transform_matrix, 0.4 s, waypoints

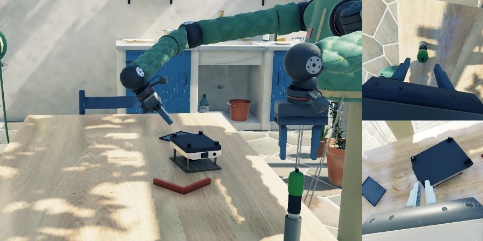R 746 157 149, -64 1 -77, 4 100 -2, 13. L 534 906 247, -1 0 -100, 99 -10 -1, 60. Camera 951 1984 593, -13 -96 -24, -99 13 2
right matrix: -0.764 0.038 -0.644 0.746 0.045 0.999 0.007 0.157 0.643 -0.024 -0.765 0.149; gripper: 0.013
left matrix: 0.104 0.995 -0.006 0.534 0.995 -0.104 0.004 0.906 0.003 -0.006 -1.000 0.247; gripper: 0.060

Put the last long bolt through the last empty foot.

right matrix: -0.837 0.108 -0.537 0.732 0.118 0.993 0.016 0.106 0.534 -0.050 -0.844 0.155; gripper: 0.038
left matrix: 0.104 0.995 -0.005 0.533 0.995 -0.104 0.005 0.905 0.005 -0.005 -1.000 0.248
